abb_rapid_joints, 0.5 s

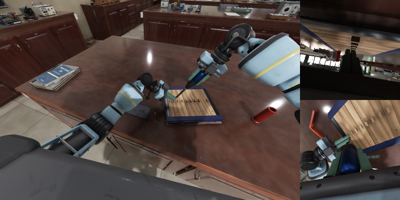R joints 112 25 -69 66 -82 90 -130, 627 -120 209, -4 42 -91, -18 -89 -41, 35. L joints 75 3 -32 64 71 -73 121, 620 -42 67, 7 -81 -58, 100 9 0, 2. Torso joints 382. Base. Head 12 50. Camera 199 15 521, 63 13 -76, 20 -98 0
T_ROB_R: MoveAbsJ [112.4,25.2,-68.9,65.7,-82.0,90.1,-129.7], vmax, fine, tool0;
T_ROB_R: g_MoveTo 34.8;
T_ROB_L: MoveAbsJ [75.2,3.5,-31.9,64.3,71.3,-73.1,121.2], vmax, fine, tool0;
T_ROB_L: g_MoveTo 1.9;
Set_torso [382.3];
Set_base [0.0,0.0,0.0];
Set_head [11.6,49.6];

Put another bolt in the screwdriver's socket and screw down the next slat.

T_ROB_R: MoveAbsJ [111.5,24.8,-69.2,66.0,-82.5,89.1,-129.6], vmax, fine, tool0;
T_ROB_R: g_MoveTo 24.9;
T_ROB_L: MoveAbsJ [75.3,3.5,-31.8,64.4,71.5,-73.0,121.2], vmax, fine, tool0;
T_ROB_L: g_MoveTo 3.1;
